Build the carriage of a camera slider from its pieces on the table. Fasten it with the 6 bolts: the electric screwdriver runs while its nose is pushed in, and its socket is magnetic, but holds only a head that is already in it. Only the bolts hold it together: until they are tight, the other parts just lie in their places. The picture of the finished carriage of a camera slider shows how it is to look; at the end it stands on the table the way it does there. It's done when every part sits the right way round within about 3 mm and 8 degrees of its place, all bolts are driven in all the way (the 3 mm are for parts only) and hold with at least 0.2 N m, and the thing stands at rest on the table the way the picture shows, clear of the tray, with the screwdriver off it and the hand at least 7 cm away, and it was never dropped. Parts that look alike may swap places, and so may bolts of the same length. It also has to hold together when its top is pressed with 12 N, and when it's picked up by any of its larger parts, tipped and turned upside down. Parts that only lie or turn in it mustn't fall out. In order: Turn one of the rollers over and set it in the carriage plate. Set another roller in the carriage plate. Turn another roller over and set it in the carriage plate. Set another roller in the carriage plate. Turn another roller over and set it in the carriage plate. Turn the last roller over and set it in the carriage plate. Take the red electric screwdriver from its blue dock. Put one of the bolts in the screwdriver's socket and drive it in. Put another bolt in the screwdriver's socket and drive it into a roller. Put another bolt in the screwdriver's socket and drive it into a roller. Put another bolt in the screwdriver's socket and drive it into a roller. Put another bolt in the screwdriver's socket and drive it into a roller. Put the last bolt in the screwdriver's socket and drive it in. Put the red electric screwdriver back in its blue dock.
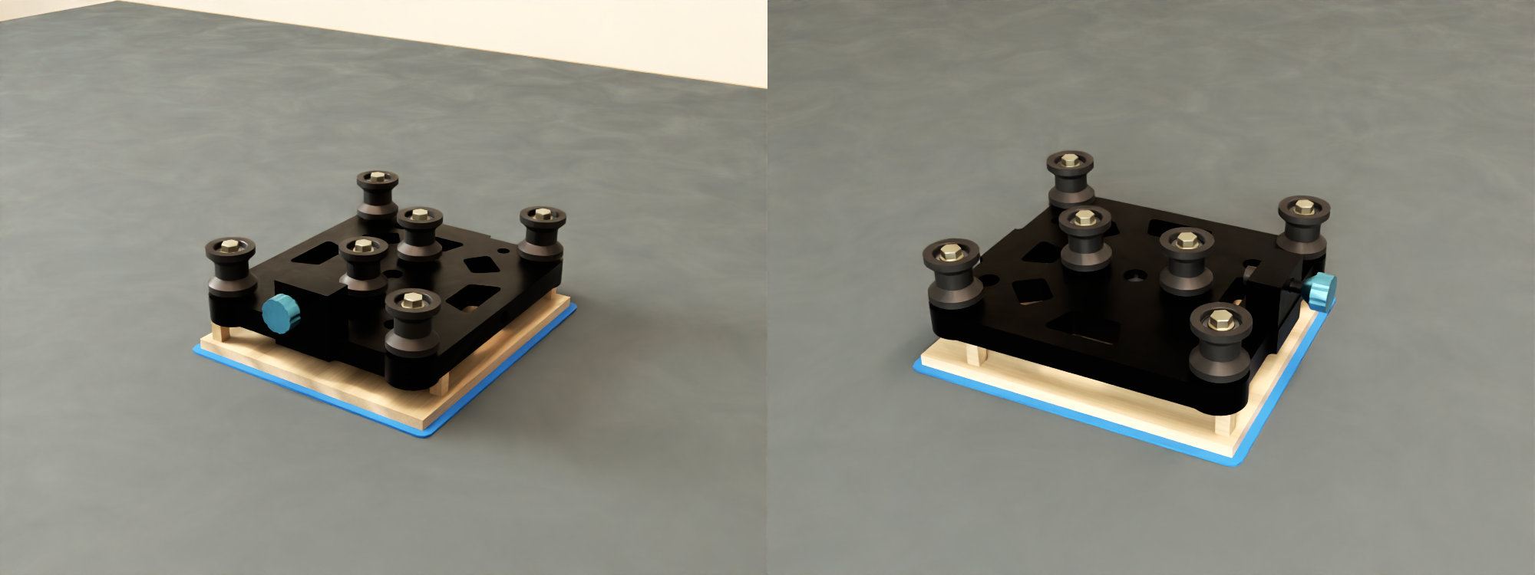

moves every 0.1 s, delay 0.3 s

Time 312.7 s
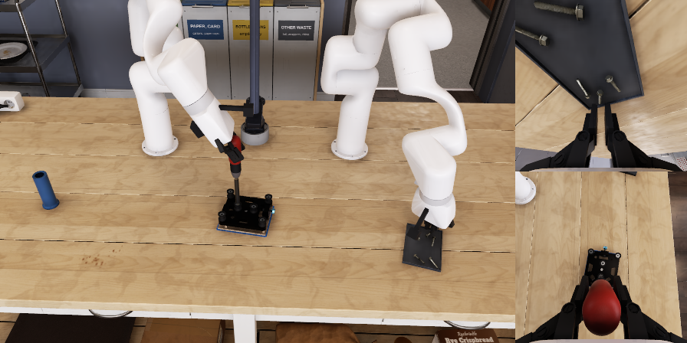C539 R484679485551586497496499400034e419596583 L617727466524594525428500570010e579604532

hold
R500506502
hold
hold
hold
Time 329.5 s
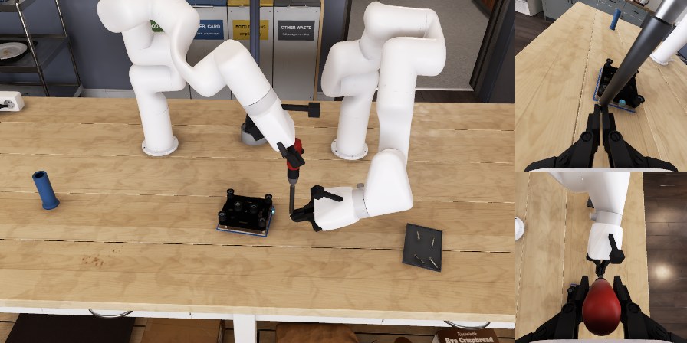C539 R521665462550586498496500400034e422602544 L523714462411541517504468595003e582609524

L500499502496500501500
L500499500490501501500
L500499499485501501500
L500499497483500501500
L500499497485500501500
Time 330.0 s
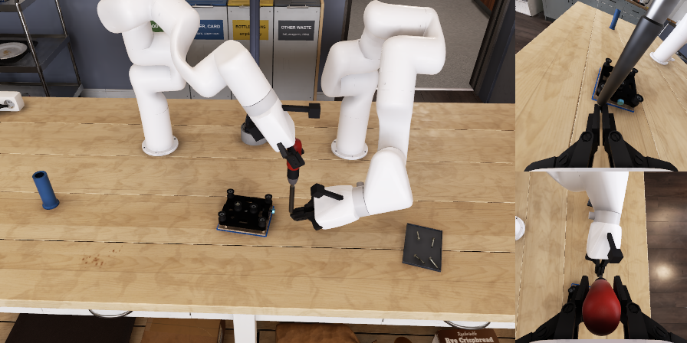C539 R521665462550586499496501400034e422602544 L523714463410542515503472596003e582608525

L500499497488500501500
L500499498492500501500
R500501500
hold
hold
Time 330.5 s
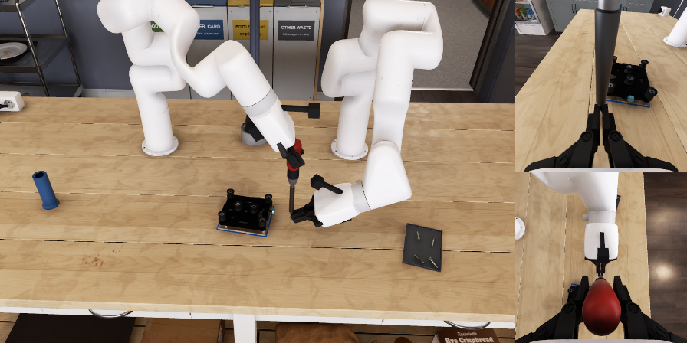C539 R521665462550586498496500400034e422602544 L523714462410544505504498600003e581606528

hold
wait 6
R500500500500498500500 L500499500500503501500
R500499500500494500500 L499499499500506501500
R500499500500489500500 L500499498500510500500
R500500501500485500500 L500499498500513500500
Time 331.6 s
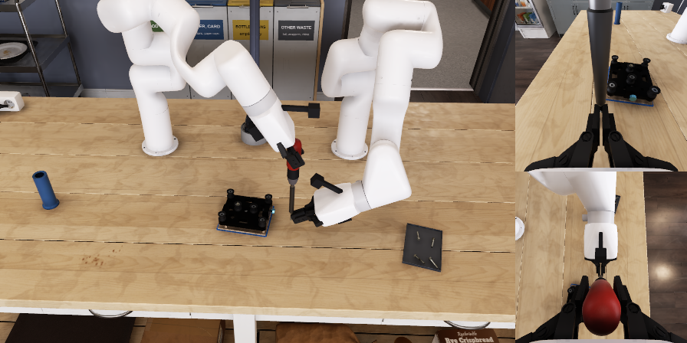C539 R521665462550586499497500400034e422602544 L523714462410543506506499600003e581606528

R499500501500483499500 L500500498500515501500
R499500500501483500500 L499500499500516501500
R499500500501483500500 L499499499500515500500
R500500500500482499500 L500500498500515500500
R500498500500483499500 L500501498501515500500
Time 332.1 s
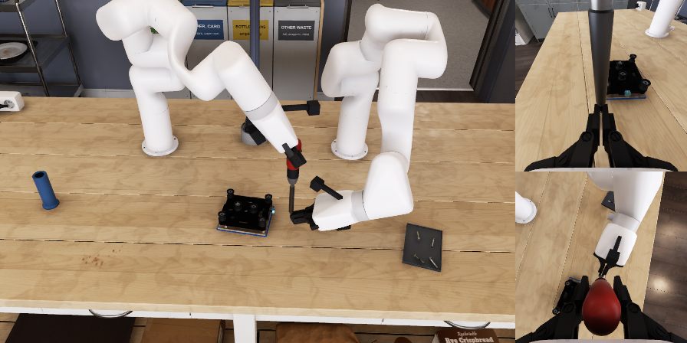C539 R520665463549587511524500403034e422605537 L523714461414543527529500596003e582612520

R500498501500483500500 L500501499501516500500
R500498500500483500500 L499500498500516500500e493518483
R500498500501483500500 L499501498500515500500
R499499500501488499500 L500501499500511500500
R499501500500495499500
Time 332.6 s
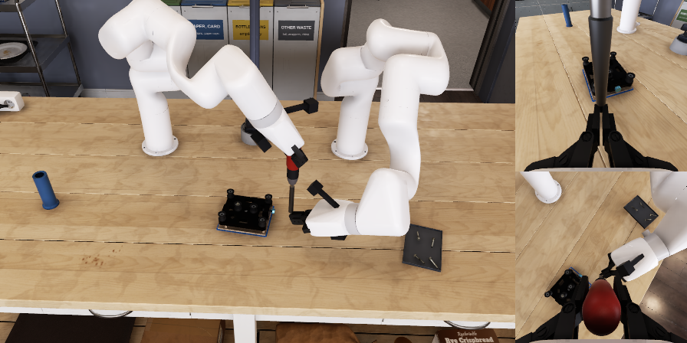C539 R520665463542587526553500415034e425612528 L522714460425543550555500583003e581620511

hold
hold
hold
hold
hold
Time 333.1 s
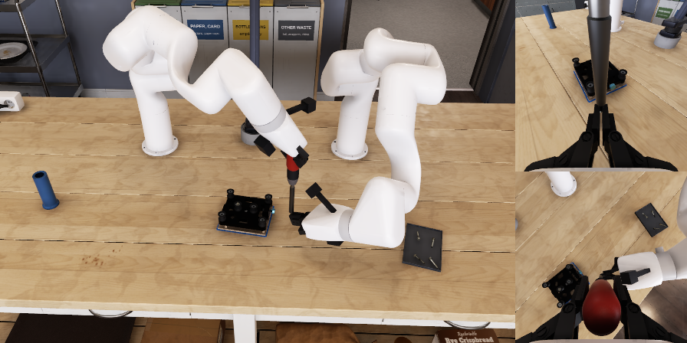C539 R520665463540586531563500422034e426616525 L522714459430543557563500577003e580624508

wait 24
R500500500
L500500500500501500514
L500500500500501500508
R500500499 L499500500500500500500
hold
L500500500
hold
R499498502500504500500 L505500496
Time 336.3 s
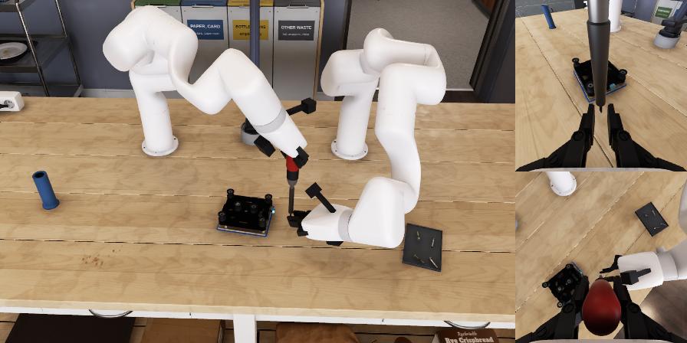C539 R520666463539586531563500422034e426616524 L522714459431543557564500577016e580624508

R496498504500510501500 L512501491
R493498505499519502500 L523503487503497496496
R492499506499528502500 L532503487509492488500
R490499507499535500500 L538503489514485480500
R488500509499539499500 L537502494518480474506
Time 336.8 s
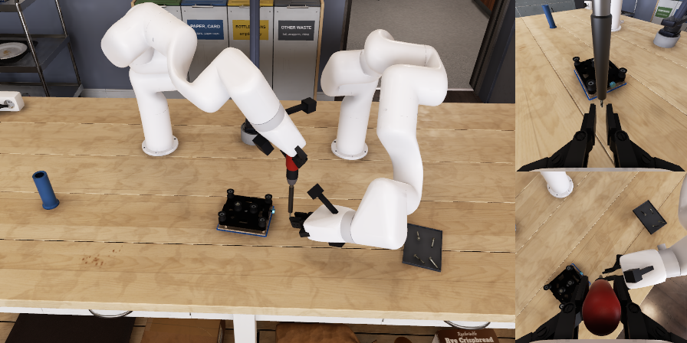C539 R519665464542587527554500416034e423610530 L525714457431543557563499578014e581626507

R482500512500533498500 L533501497521476472500
R475500519500518499500 L530501499521474471500
R470500522500506500500 L529502500521472472500
R471499524 L526500501521471473500
R474499523500500501500 L526501501520470474500
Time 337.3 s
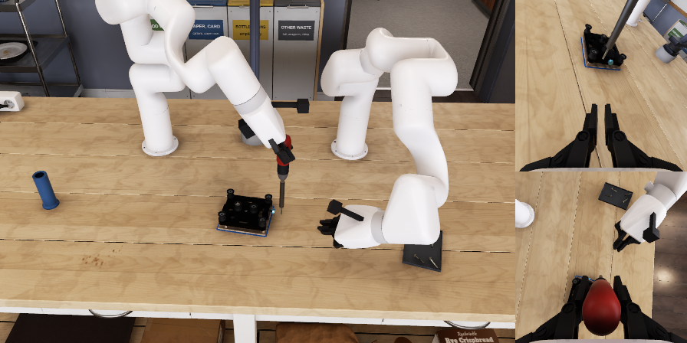C539 R512666470551586499498500400034e420597558 L544716453433555549524453585010e582621511

R477501519 L523501501519469475500
R483505515 L523501501518467476500
R489510509 L523501501517466477500
R494511505 L523501502517465478500
R497509502 L522501502517463479500
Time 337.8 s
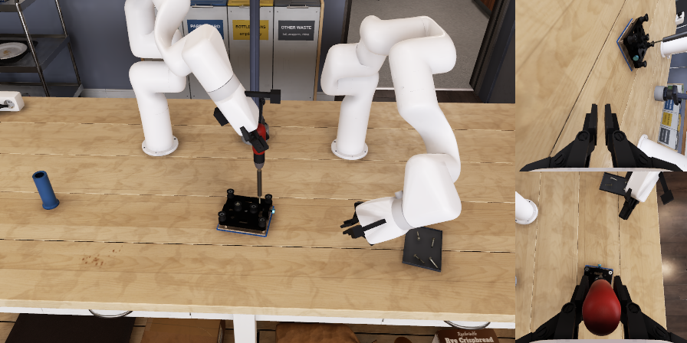C539 R498666481550586497496500400034e420595576 L559716454439570537452431553010e579613519

R499505500 L522501501516462481500
L522501501515461482500e493490514
L522501502514460483500
L521499500513460484500
L523500501512459486500
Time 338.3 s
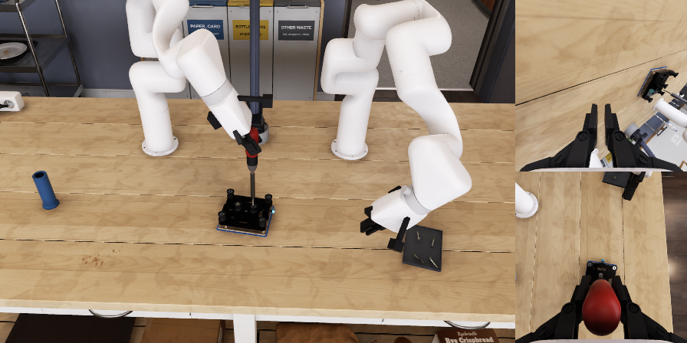C539 R496671483550587498496500400034e420596577 L571717455449583522414451483010e576607527

L521501501511459488500
L523501502510457488500
L522501502509458490500
L523501501507457491500
L525501501506456492500
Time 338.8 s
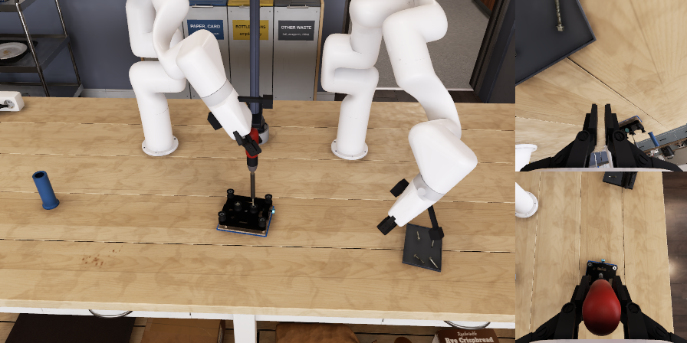C539 R496671483550587498496500400034e420596577 L583717455460591507447483417010e575602535

L525500501505456494500
L527501502505456496500
L528502501503456497500
L529504501502456498500
L529505502501460499500
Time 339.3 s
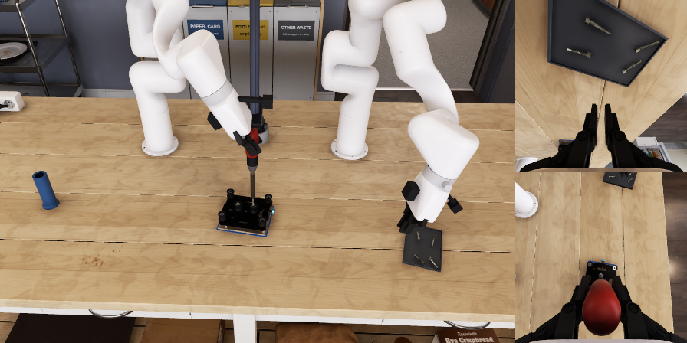C539 R496671483550587498496500400034e420596577 L596717456474596492524498403010e576600541

L529508502500464500500
L523513502499472500500
L518517501499481500500e494506484
L510518501499489500500
L504515501499495500500
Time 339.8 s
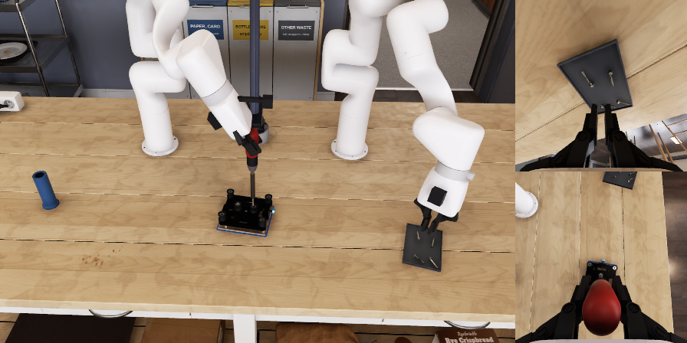C539 R496671483550587498496500400034e420596577 L612720457486597479584500445010e576600540

L500510501
hold
hold
L500500500
hold
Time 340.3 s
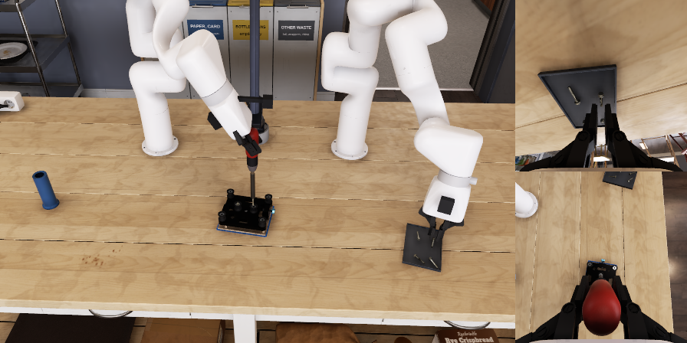C539 R496671483550587498496500400034e420596577 L615728457489597476591500458010e575603534

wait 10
R500500500
R501502500
R501503500
R500502500
R500501500
R500502500
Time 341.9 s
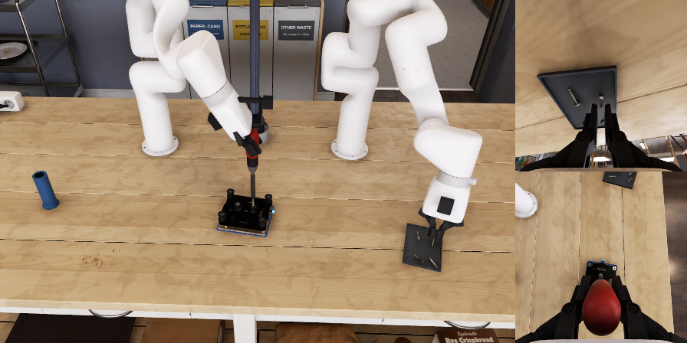C539 R496672483550587498496500400034e420595577 L615728457490597476591500458010e575603534

R500502500
R500503500
R500504500
R500505500
R500504500
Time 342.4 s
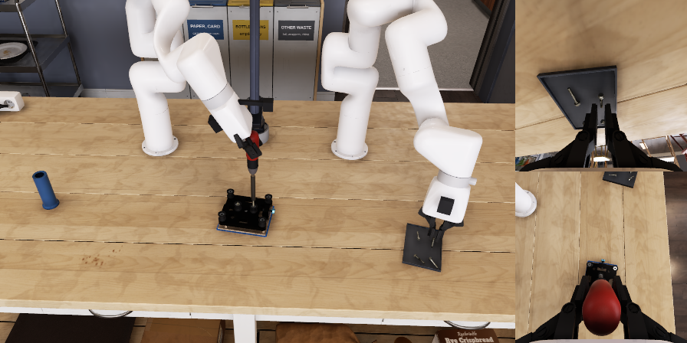C539 R496674483550587498496500400034e420595576 L615728457490597476591500458010e575603534

R500504501
R500504501
R500503500
R500502500
hold
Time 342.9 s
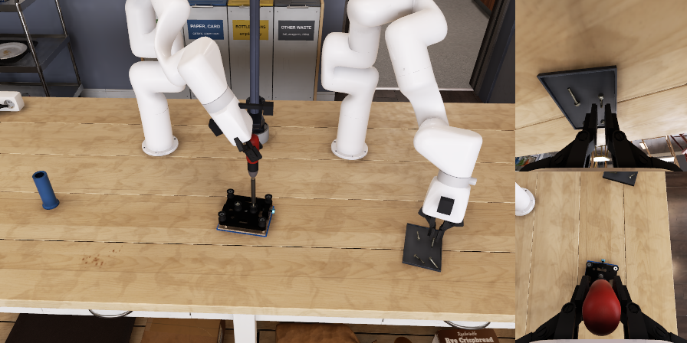C539 R496676483550587498496500400034e420595575 L615728457490597476591500458010e575603534

hold
hold
hold
hold
hold
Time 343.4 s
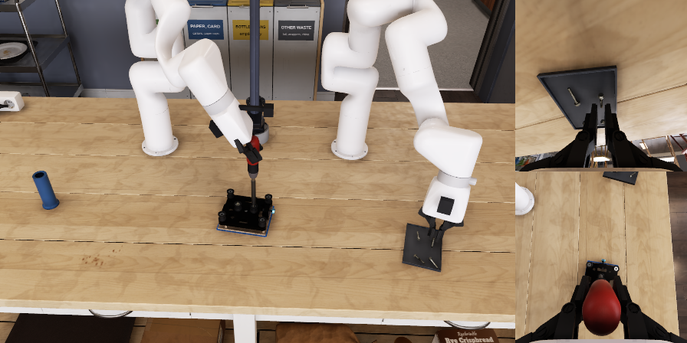C539 R496677483550587498496500400034e420595575 L615728457490597476591500458010e575603534

hold
hold
hold
R500500500
R499501500
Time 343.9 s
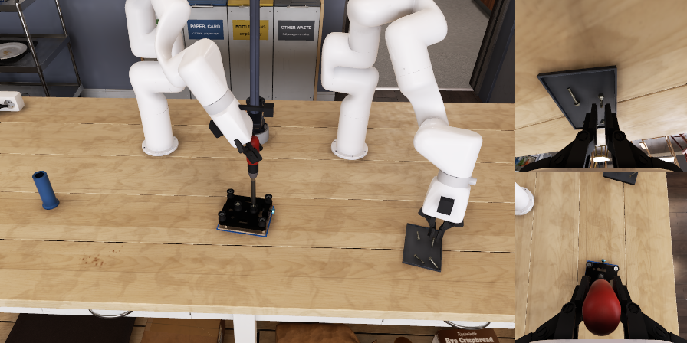C539 R496677483550587498496500400034e420595575 L615728457490597476591500458010e575603534

R499502500
hold
R500501499
hold
R501501500
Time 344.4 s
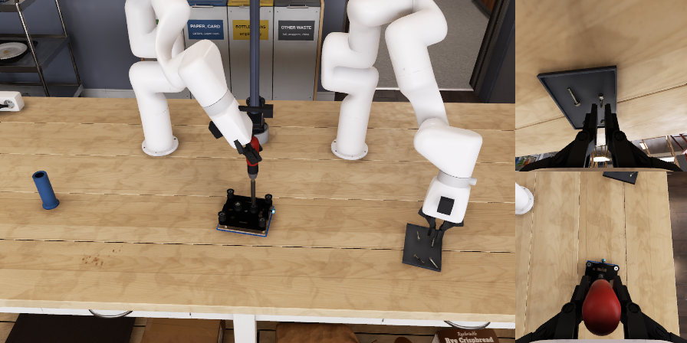C539 R496678483550587498496500400034e420595575 L615728457490597476591500458010e575603534

R501501500
hold
R500500499
R500500500
R499500501
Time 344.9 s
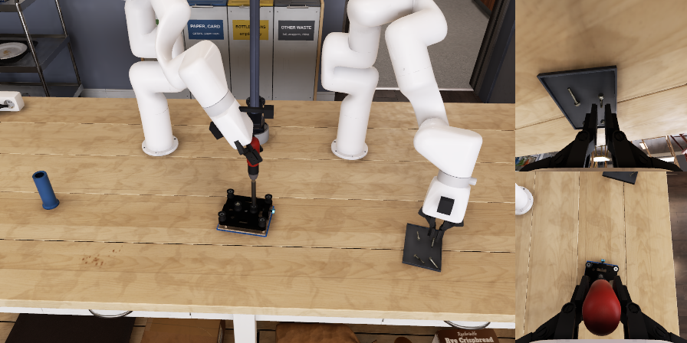C539 R496678483550587498496500400034e420595574 L615728457490597476591500458010e575603534

hold
hold
hold
hold
hold
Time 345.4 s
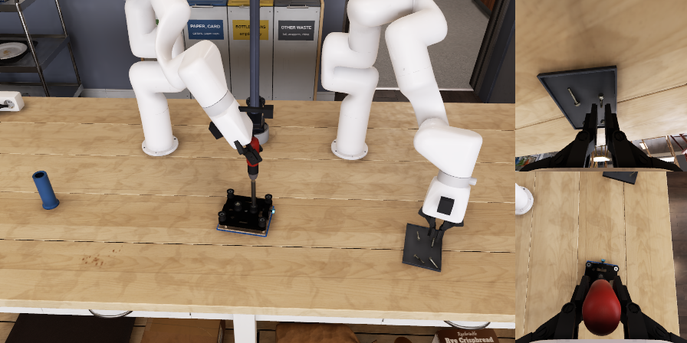C539 R496678483550587498496500400034e420595575 L615728457490597476591500458010e575603534

hold
R500502501
R500504501
R500505501
R500506501
hold
R499506501
R499506501
R499506501
hold
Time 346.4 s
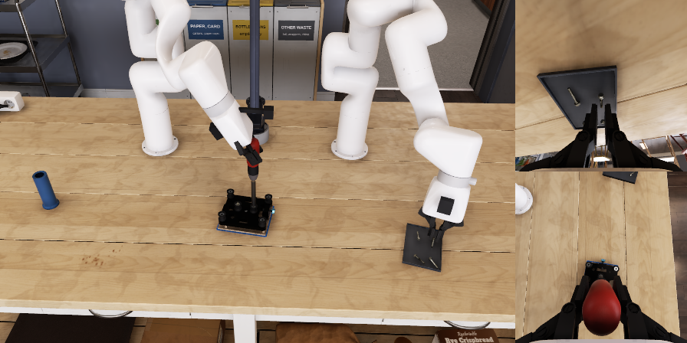C539 R496679483550587498496500400034e420595574 L615728457490597476591499458010e575603534

R500507502
hold
hold
hold
hold
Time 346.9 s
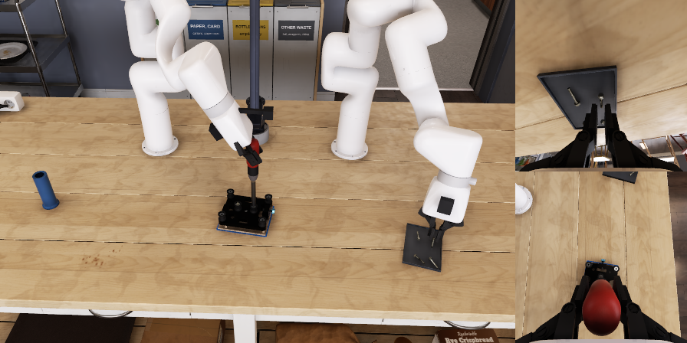C539 R496679483550587497496500400034e420595574 L615728457490597476591500458010e575603534

hold
R499506501
hold
R499506501
R499507501
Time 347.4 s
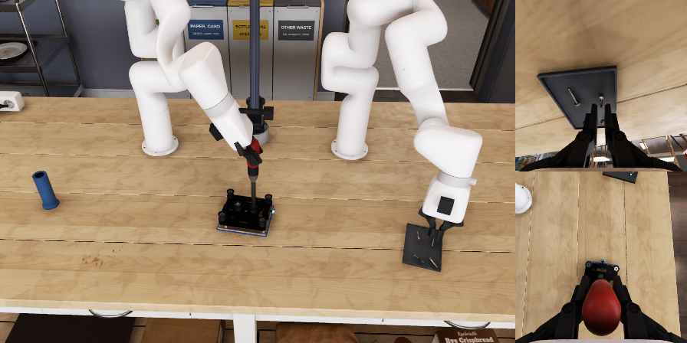C539 R496679483550587497496499400034e420595574 L615728457490597476591500458010e575603534

L500499500500500500504
L500491500
L500482500500501500500
L500477500500510497500
R500507502 L499479502500522494500
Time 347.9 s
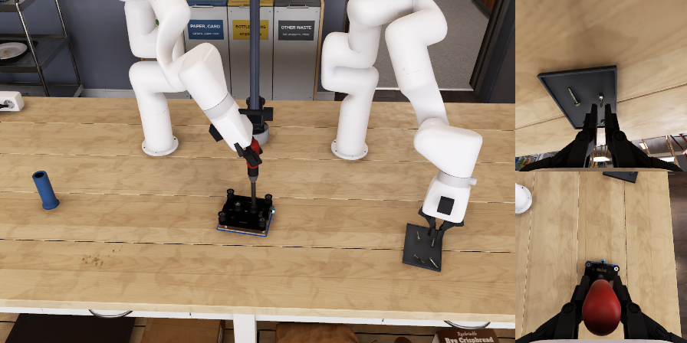C539 R496680483550587498496500400034e420595574 L615726457489597476591500458014e575602536

L499484502499534491500
L500490503499541490500
R499506501 L499494502500544490503
R499507501 L500494501500543490500
L499495502500544491500
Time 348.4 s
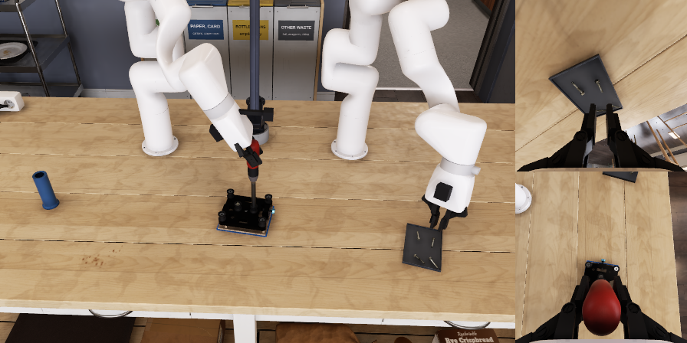C539 R496680483550587497496499400034e420595574 L615717459491598480561489422014e578599545

L499496503500544491496
L499496503500545492500
L499497504501544493500
R499507501 L499496504501544493500
L498496503501545493500
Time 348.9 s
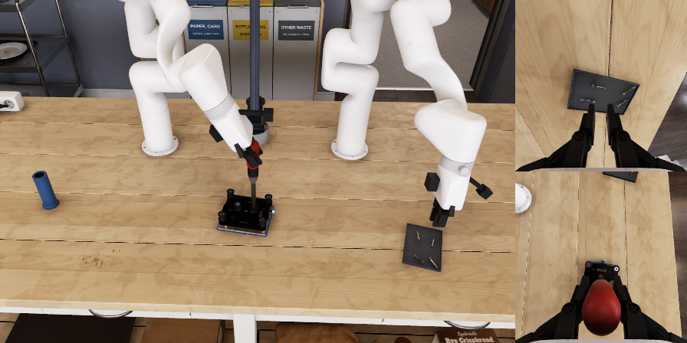C539 R496680483550587498496500400034e420595574 L615714460494599486480485403011e579598547

L499497503502544494500
L499497504502544495500
R500507502 L499497504502544496500
L499497505502544496500
R499507501 L497498505503540497500
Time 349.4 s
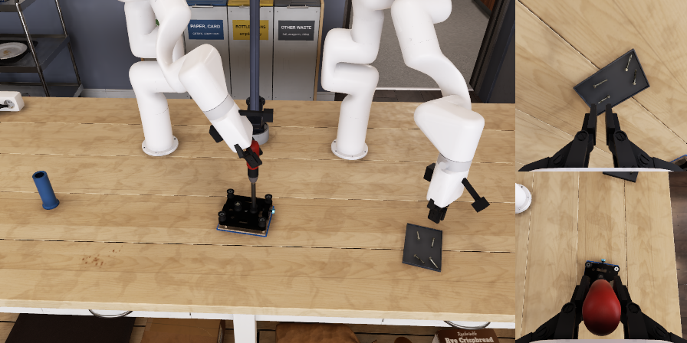C539 R496681483550587498496500400034e420595573 L614712462497600492413494451012e580597549

L499498505503535498500
L498498504502530498500
L498498504501524499500
L499499504501517499500
L500499503501511500500
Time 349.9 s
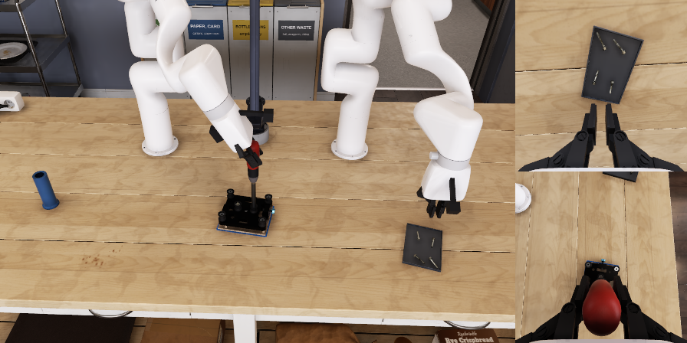C539 R496681483550587498496500400034e420595573 L614711464499600498402500519012e580597550

L499500501501506500500
hold
hold
hold
hold
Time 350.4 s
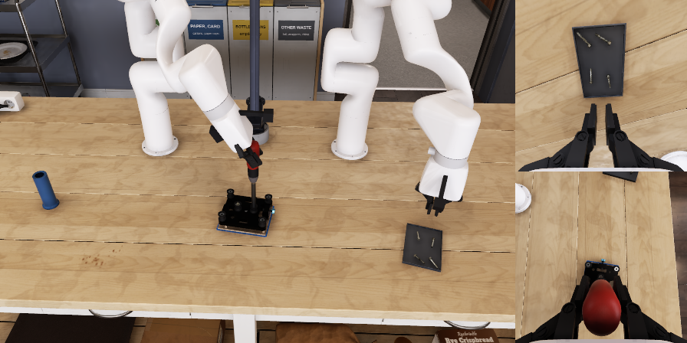C539 R496681483550587498496500400034e420595573 L614711465500600500407500538012e580597551

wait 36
L500500500500499500505
L500501498500493500500
L501503496499484501500
L501505494498473501497
L502505494497465502500
L502505494497460503500
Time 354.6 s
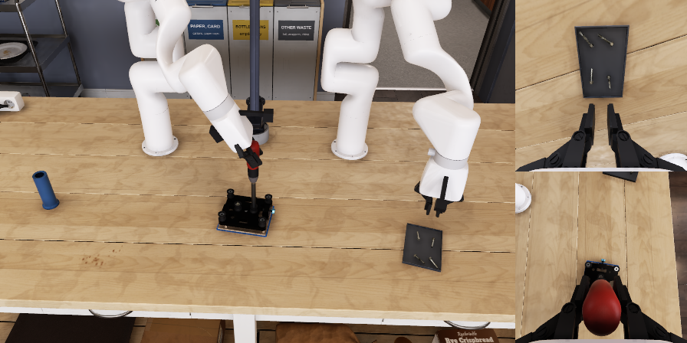C539 R496681483550587498496500400034e420595573 L614711464499600499404499526017e580597550

L502505495498458503500
L501504494498456504500
L501504494498456504500
L502505495498455505500e495501495
L500505496498456506500
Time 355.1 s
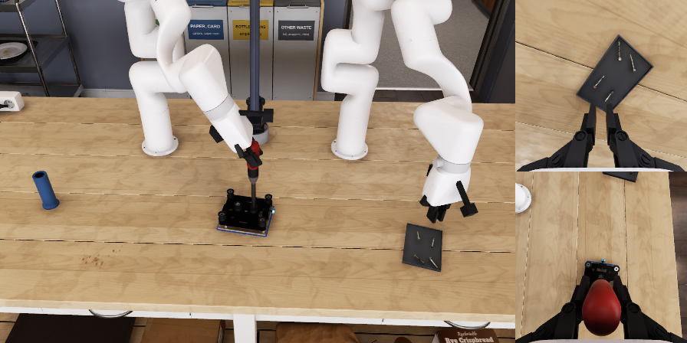C539 R496681483550587498496500400034e420595573 L614714461497600493411494454014e580598547

L501504496498457506500
L501505496499456506500
L500506497499457507500
L502505497499457508496
L501506497500457508500
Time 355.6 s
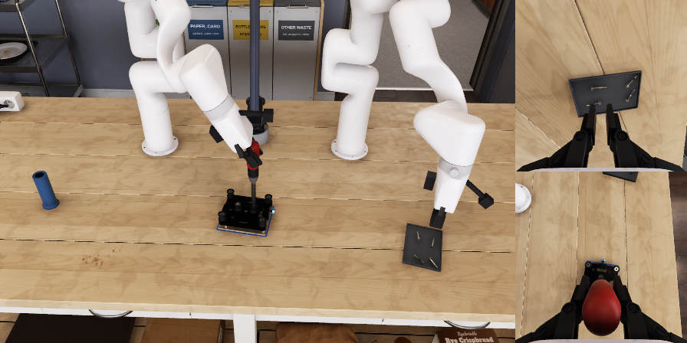C539 R496681483550587498496500400034e420595573 L614716459495599487476486404014e578599544

L499506496500457509500
L500507497500458509500
L502507498500459509500
L500508498501461509500
L501507498500466509500
